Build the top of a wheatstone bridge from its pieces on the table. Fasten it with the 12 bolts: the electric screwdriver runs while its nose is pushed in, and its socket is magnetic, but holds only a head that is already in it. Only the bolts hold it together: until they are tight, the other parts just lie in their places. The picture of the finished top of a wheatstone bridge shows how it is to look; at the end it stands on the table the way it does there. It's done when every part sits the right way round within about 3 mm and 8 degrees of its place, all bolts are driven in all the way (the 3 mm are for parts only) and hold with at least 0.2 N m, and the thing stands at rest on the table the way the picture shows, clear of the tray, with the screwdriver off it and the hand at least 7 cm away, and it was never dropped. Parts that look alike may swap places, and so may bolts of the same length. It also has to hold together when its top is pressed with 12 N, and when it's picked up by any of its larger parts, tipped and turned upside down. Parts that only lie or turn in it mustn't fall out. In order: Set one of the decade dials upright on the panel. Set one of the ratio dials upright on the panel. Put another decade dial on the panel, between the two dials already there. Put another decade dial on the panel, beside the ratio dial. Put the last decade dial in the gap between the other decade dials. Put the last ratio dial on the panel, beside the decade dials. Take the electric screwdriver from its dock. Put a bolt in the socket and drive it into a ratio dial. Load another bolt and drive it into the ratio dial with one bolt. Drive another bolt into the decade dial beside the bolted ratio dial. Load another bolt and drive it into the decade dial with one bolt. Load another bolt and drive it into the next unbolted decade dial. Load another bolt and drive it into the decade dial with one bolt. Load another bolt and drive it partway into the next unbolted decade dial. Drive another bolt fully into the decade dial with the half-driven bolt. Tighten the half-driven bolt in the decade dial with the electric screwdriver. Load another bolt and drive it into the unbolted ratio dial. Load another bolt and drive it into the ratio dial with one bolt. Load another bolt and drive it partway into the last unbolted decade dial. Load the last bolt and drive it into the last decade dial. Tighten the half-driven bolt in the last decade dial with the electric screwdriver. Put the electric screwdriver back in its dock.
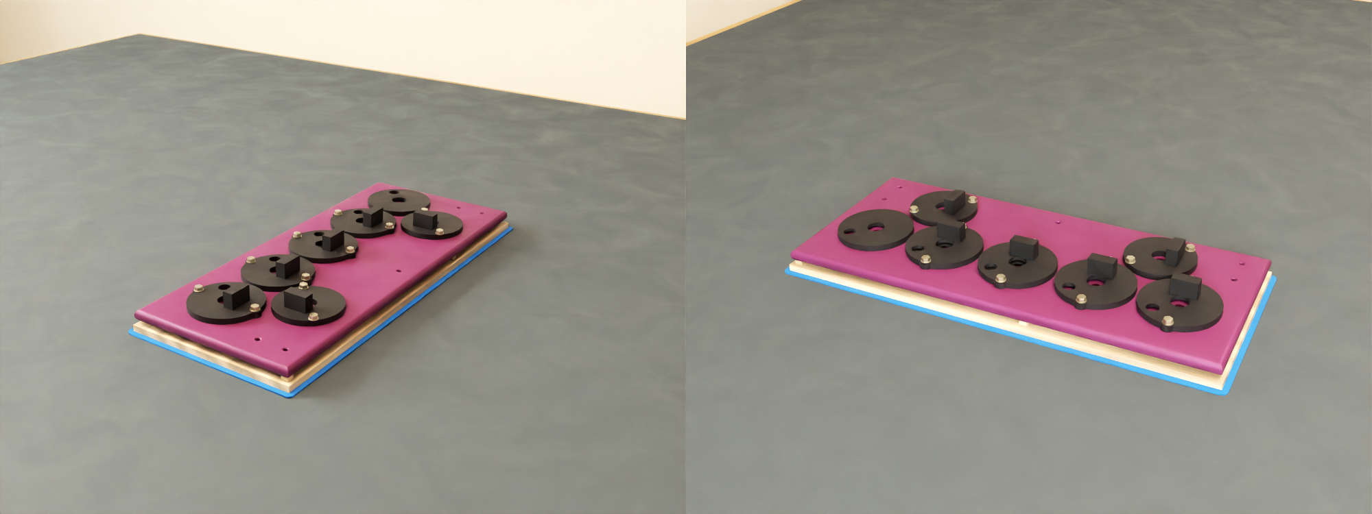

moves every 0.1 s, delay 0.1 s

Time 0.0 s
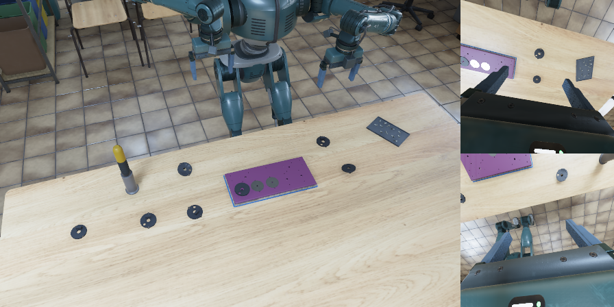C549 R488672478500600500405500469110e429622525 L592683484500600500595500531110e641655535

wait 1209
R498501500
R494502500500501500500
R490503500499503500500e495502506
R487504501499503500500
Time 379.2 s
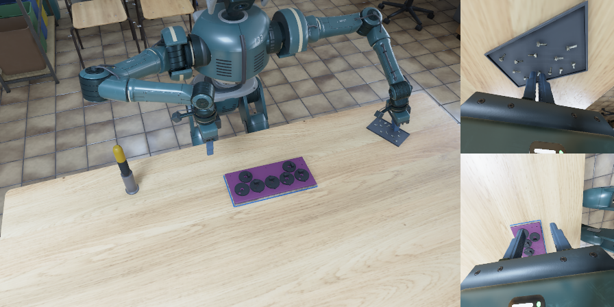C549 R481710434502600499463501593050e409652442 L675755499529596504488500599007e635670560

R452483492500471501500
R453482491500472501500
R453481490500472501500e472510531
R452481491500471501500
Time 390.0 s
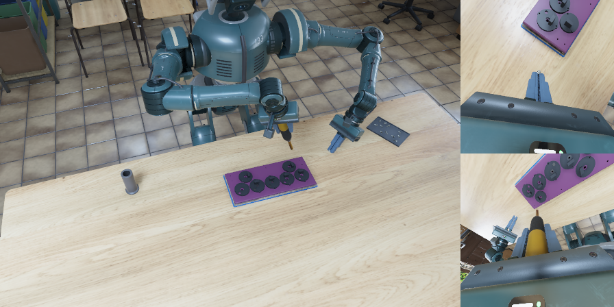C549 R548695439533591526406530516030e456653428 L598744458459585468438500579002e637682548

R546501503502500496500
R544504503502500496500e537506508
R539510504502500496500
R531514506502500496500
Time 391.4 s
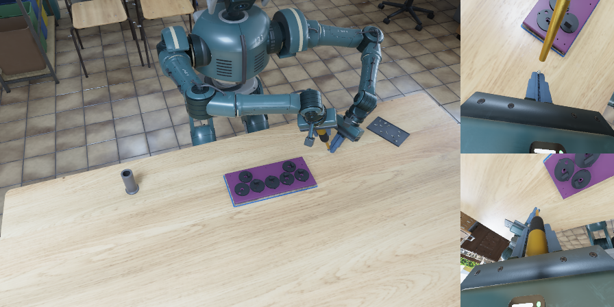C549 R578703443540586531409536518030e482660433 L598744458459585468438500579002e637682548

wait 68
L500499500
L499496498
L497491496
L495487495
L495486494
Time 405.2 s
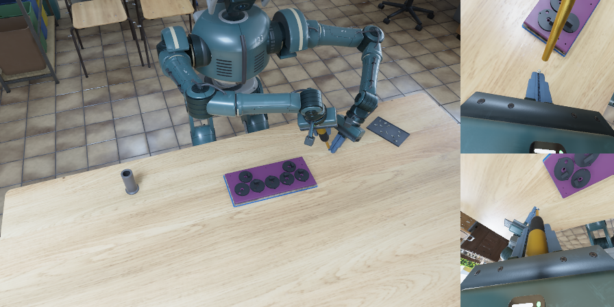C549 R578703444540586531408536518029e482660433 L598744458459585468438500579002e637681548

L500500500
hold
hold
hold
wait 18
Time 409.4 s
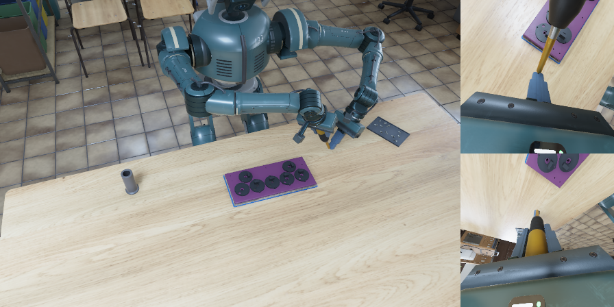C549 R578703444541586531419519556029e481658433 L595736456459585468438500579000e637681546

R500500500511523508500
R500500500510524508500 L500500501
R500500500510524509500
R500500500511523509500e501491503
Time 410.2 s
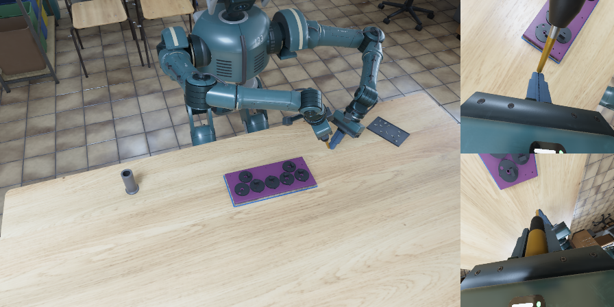C549 R578703444540586530474479594029e482653435 L595736456459585468438500579001e637681546

hold
R500499500
R500500500500500500500 L500499500
hold
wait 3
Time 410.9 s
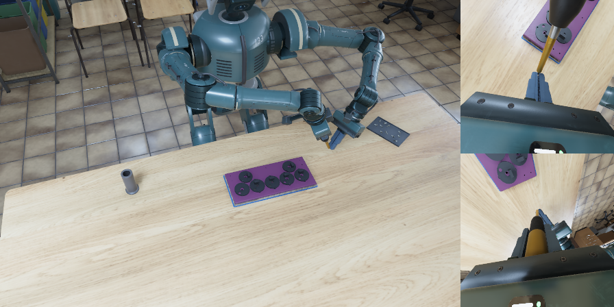C549 R578703444541586530476479595029e482652434 L595736456459585468438500579002e637681546

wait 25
L499500500500500500514
hold
hold
hold
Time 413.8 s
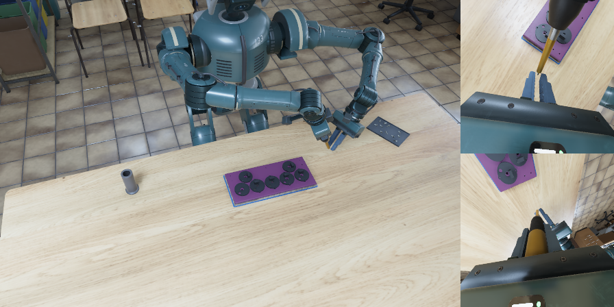C549 R578703444541586530476479595029e482652434 L595736456459585468438500579015e637681546

R500498500
L503497502
L506493505
R498497500499498500500 L507491506499501500500
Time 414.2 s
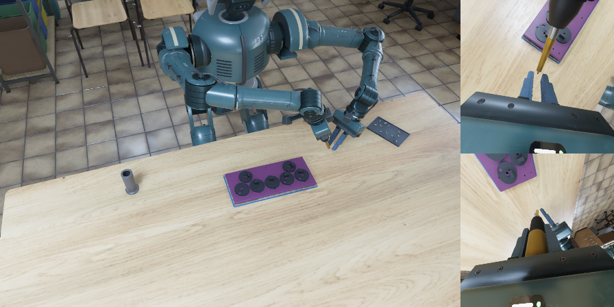C549 R578703444541586530476479595029e482652434 L596735456459585468438500579016e637681546

R495494499497495500500 L505493505499502500493
R487491497493491500500 L510497506498506496500
R478490496490486501500 L519500510496511492500
R469492496488481501500 L531504515494519486500
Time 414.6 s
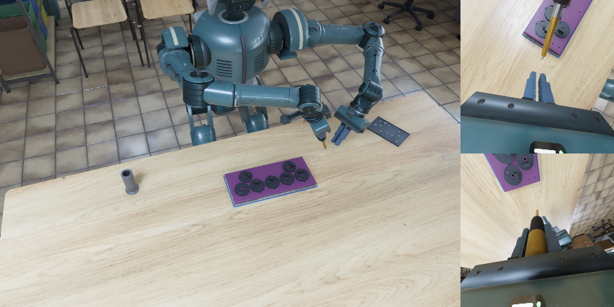C549 R574700443537589527466486593029e480650434 L600733459460586468444505583007e637678549

R463497498487478502500 L541509519493527482500
R459500497487476503500 L547511521493532479500
R458501496487475503500 L550511522494534478500
R458501495488475504500 L549512523495536478500
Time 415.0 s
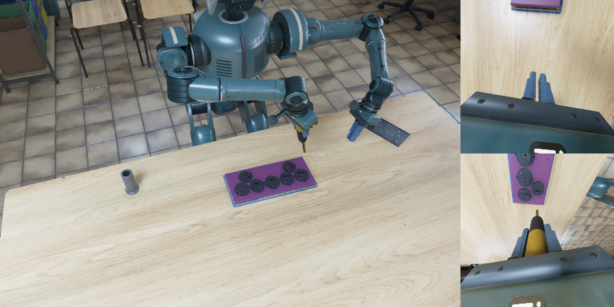C549 R558699442526595519437502578029e470646432 L618736467473592473486524596007e636673556

R459499496489476505500e476491499 L545512523496537478500
R459500498490475505500 L545511523498538479500
R457503498490475506500 L547510524500538480500
R458505497492476506500 L546510524502536481500
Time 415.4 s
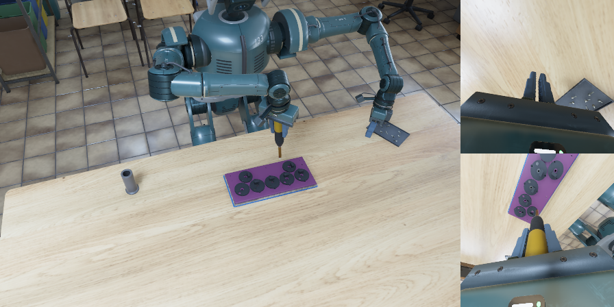C549 R539700440514599510412508548029e459643432 L639742477489597479547524585007e635669561

R460505497493477506500e476497501 L545511525503535482500
R466508498494480506500 L542513524503530485500
R474512499496485505500 L538513520503523489500
R483514499498492503500 L529512515502514493500
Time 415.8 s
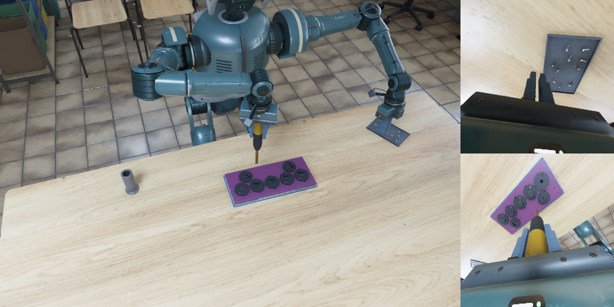C549 R523703439503600502401503517029e448642432 L658747488504599484585505553007e634666564

R491513498 L519509509501506496500
R496508499500499500500 L509504505
L502502501
hold
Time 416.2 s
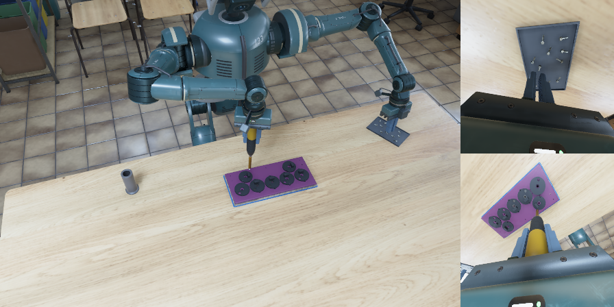C549 R520708438502600501401502511029e445645431 L665750491507599485589500545007e634666564

L500500500
hold
hold
hold
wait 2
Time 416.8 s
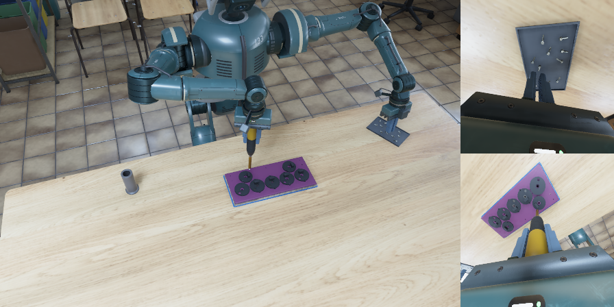C549 R520708438502600501401502511029e445645431 L665750491508599485589500545007e634666564

hold
hold
hold
hold
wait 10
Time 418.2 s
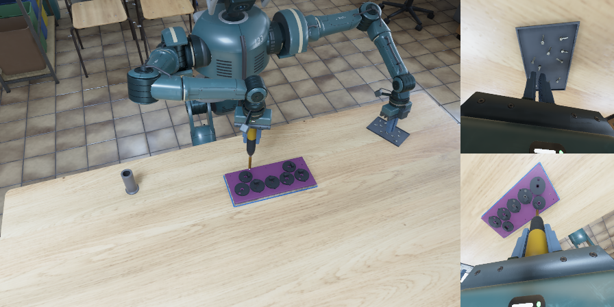C549 R520708438502600501401502511029e445645431 L665750491508599485589500545007e634666564

hold
hold
hold
hold
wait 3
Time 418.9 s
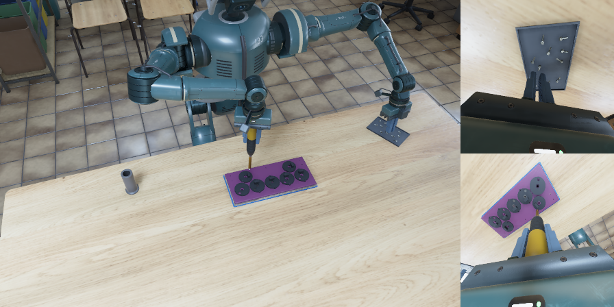C549 R520708438502600501401502511029e445645431 L665750491508599485589500545007e634666564

hold
hold
hold
hold
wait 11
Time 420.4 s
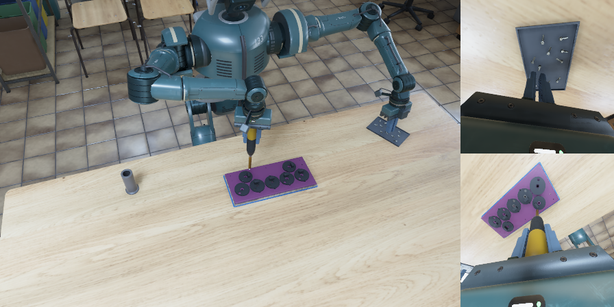C549 R520708438502600501401502511029e445645431 L665750491508599485589500545007e634666564

hold
hold
hold
hold
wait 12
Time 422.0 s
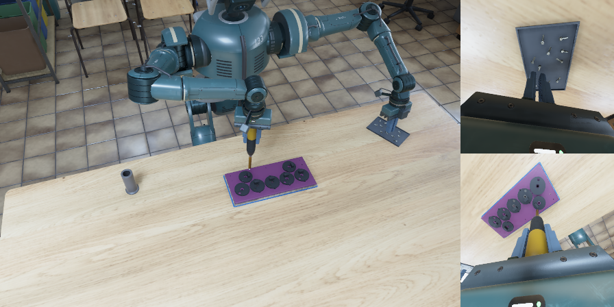C549 R520708438502600501401502511029e445645431 L665750491508599485589500545007e634666564

hold
hold
hold
hold
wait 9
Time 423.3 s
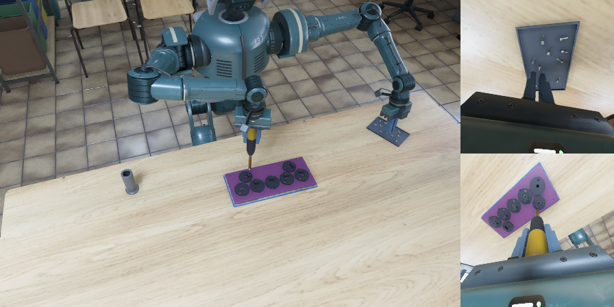C549 R520708438502600501401502511029e445645431 L665750491508599485589500545007e634666564

hold
hold
hold
hold
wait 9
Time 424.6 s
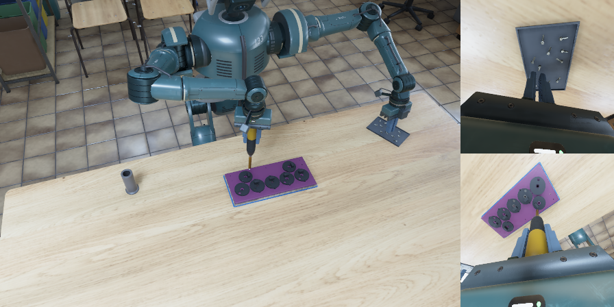C549 R520708438502600501401502511029e445645431 L665750491508599485589500545007e634666564

hold
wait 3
L500501500499500500500
R499502500 L501504500495499498500
R498505501 L501507500492499496500
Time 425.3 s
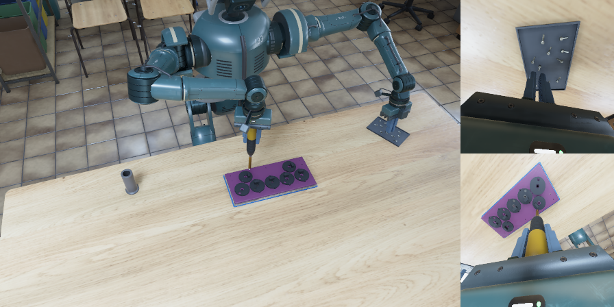C549 R520708438502600501401502511029e445645431 L665750491508598484589500545007e634666564

R498507502 L501509499493499496500
R498507502 L500509499495499498500
R499505500 L500507500
R499504500 L500504501
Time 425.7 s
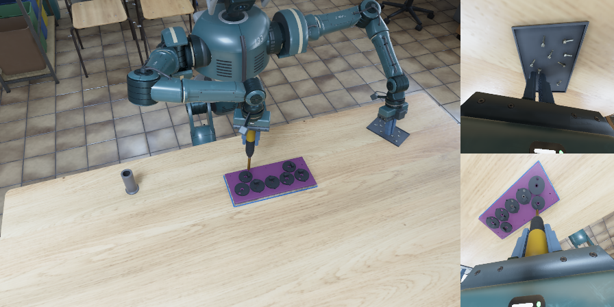C549 R519711439502600501401502511029e445646430 L665754491513596475588501547007e633664565

R500503500 L499502500
R500502500
hold
L500501500500500500493
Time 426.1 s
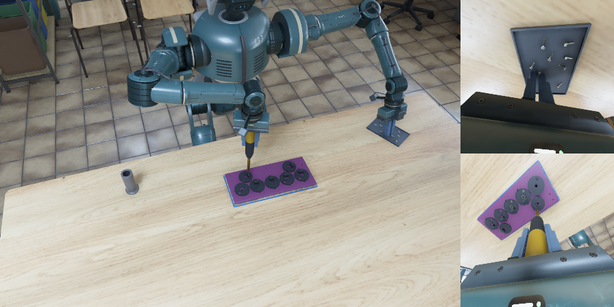C549 R519713439502600501401502511029e445647430 L665755491513596474588501547007e633664565

hold
hold
hold
hold
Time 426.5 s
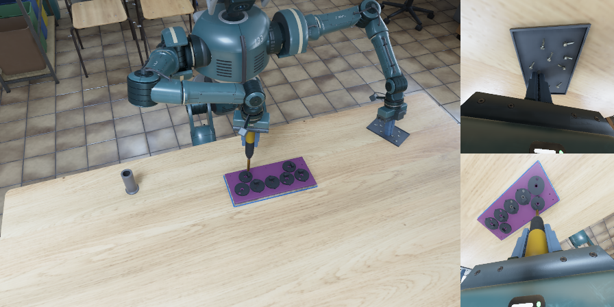C549 R519713439502600501401502511029e445647430 L665755491513596474588501547002e633664565

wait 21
R501500500
R501498501
R501496501
hold
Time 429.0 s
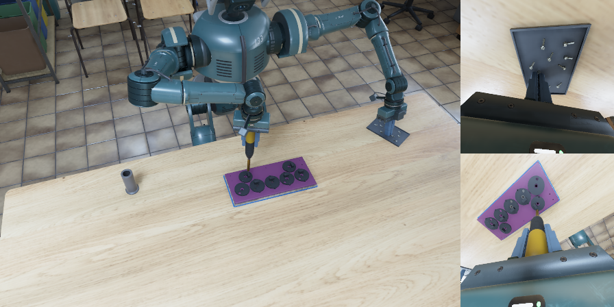C549 R519712439502600501401501511029e445647430 L665755491513596474588501547002e633664565

R500499500
R500501500
R500502500
R500502500
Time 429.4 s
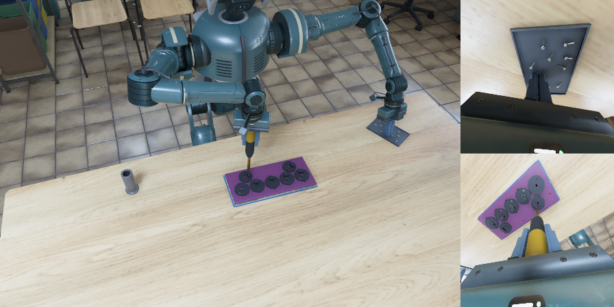C549 R519712439502600501401502511029e445647430 L665755491513596474588501547002e633664565

R500501500
R500500500500500501500
hold
hold
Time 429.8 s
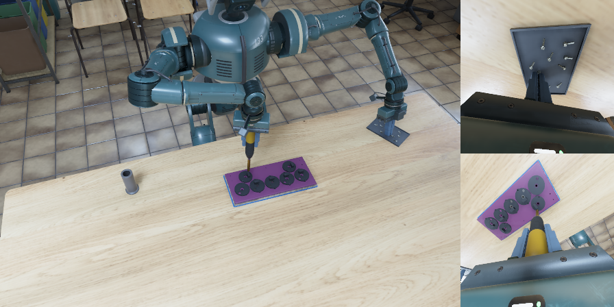C549 R519713439502600501401501511029e445647430 L665755491513596474588501547002e633664565

hold
hold
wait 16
R499501500 L499497500
R499503500 L498494500500499501500
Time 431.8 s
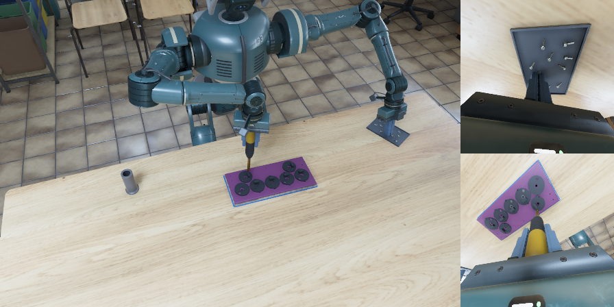C549 R519713439501600501401501511029e445647430 L665755491513596474588501547002e633664565

R500504500 L493489497499494503500
R500504500 L485488492498489506500
R500504500 L475490487497483511500
R499505499 L466493483497478515500
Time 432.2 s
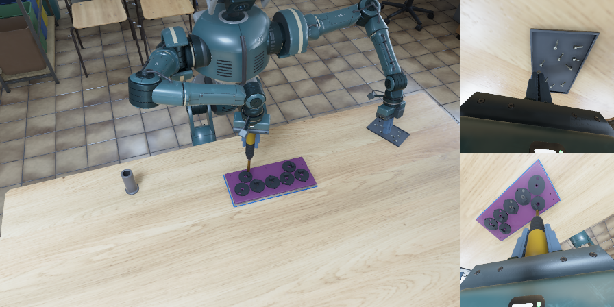C549 R519714439502600501401502511029e445648430 L660750489509596474582507557002e633663566

R499505499 L461495481498474517500
R499505499 L459497480498473518500
R499505499 L459497478499472519500
R499505499 L460496478500472520500
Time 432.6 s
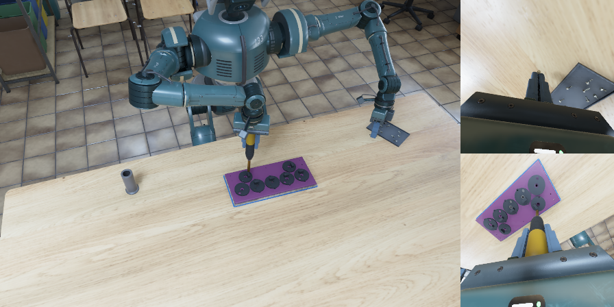C549 R519715439502600501401502511029e445648430 L643748481495596472549527583002e634665565

R499505499 L460495478501472520500
R499505500 L460496480503472519500
L461497479505473519500
R499506500 L460497478506473520500
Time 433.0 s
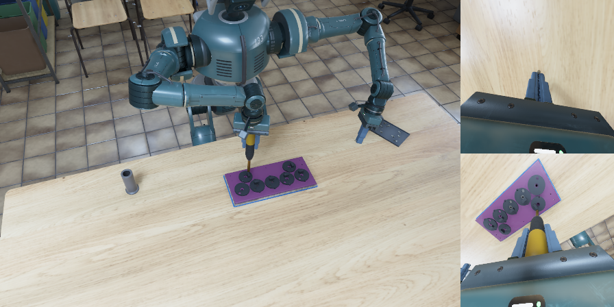C549 R519715439502600501401502511029e445648430 L626746471480593469501531595002e635670560

L459496479506473520500
L460494479507474520500
R499506500 L463494481508476518500
L468496484508479516500e502509485
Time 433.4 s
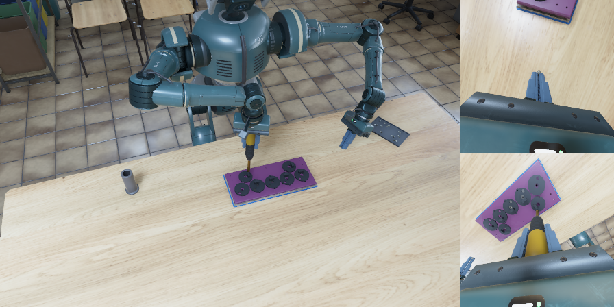C549 R519715439502600501401502511029e445648430 L608744462465588468457515589002e637677553

R499506500e501499500 L476498488506485512500
R499507500 L485498493503491507500
L492500497502496504500
hold
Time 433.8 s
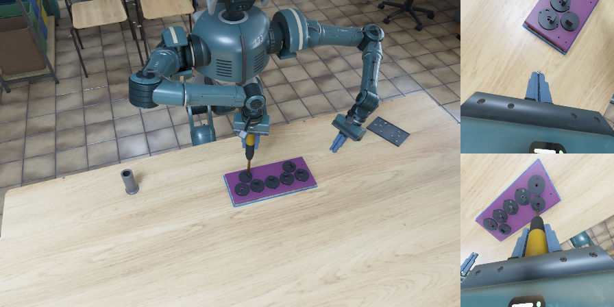C549 R519715439502600501401502511029e445648430 L599743458458585467439501579002e637680548

L501500499500500500500
hold
hold
hold
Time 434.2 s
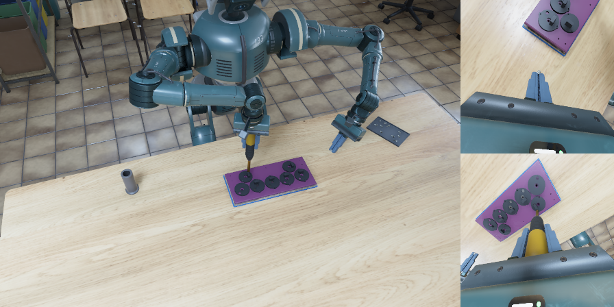C549 R519716439502600501401502511029e445648430 L599743458458585467439500579002e637681548

hold
hold
hold
hold
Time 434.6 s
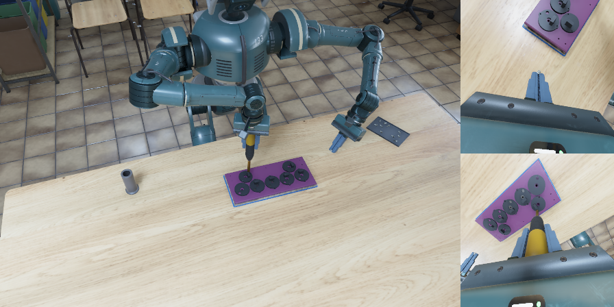C549 R519716439502600501401502511029e445648430 L599743458458585467439500579002e637681548

hold
hold
hold
hold
